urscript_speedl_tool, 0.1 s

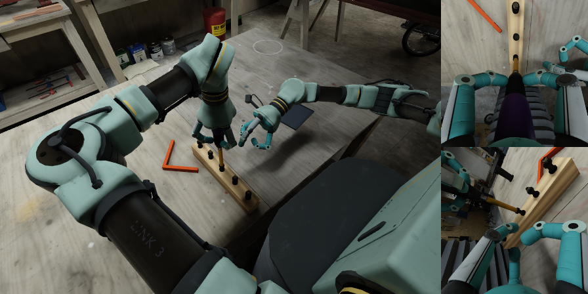R 47 534 435, -73 37 -57, 30 93 23, 10, tips 0 0 147, 17 10 109, -16 10 108. L -26 454 379, 0 100 -1, 39 1 92, 27, tips 0 23 132, 17 -10 132, -18 -10 133. Base. Camera 661, -4 78 62, 100 5 0

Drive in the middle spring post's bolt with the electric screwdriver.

speedl(in_tool([0.000, 0.000, 0.000, 0.00, 0.00, 0.00]), a=5) # right
rq_move(238) # right
set_thumb([0.000, 0.000, 0.000]) # right
set_index([0.000, 0.000, 0.000]) # right
set_middle([0.000, 0.000, 0.000]) # right
speedl(in_tool([0.000, 0.000, 0.000, -0.01, 0.07, 0.00]), a=5) # left
rq_move(210) # left
set_thumb([0.000, 0.000, 0.000]) # left
set_index([0.000, 0.000, 0.000]) # left
set_middle([0.000, 0.000, 0.000]) # left
set_base([0.000, 0.000, 0.00])
